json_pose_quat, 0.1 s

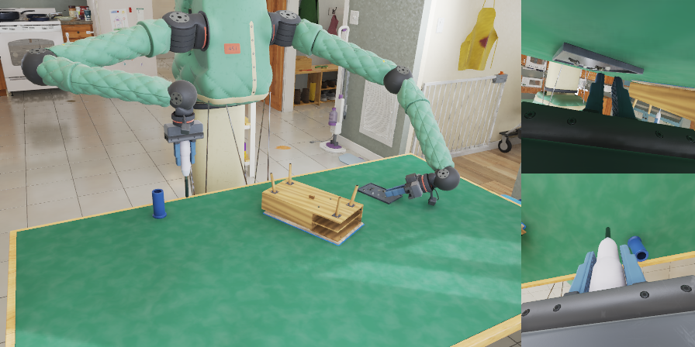R 608 -403 232, 0 0 -100, -1 -100 0, 35. L 754 339 30, -68 -56 -47, 64 -77 0, 12. Base. Camera 1829 -773 766, -81 42 -42, 45 89 2
{"right": {"position": [0.608, -0.403, 0.232], "rotation": [0.001, 1.000, -0.003, -0.002], "gripper": 0.035}, "left": {"position": [0.754, 0.339, 0.030], "rotation": [0.174, 0.806, 0.292, -0.484], "gripper": 0.012}, "base": [0.000, 0.000, 0.000]}

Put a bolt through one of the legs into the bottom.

{"right": {"position": [0.608, -0.402, 0.232], "gripper": 0.000}, "left": {"position": [0.749, 0.337, 0.026], "rotation": [0.177, 0.804, 0.297, -0.483]}}
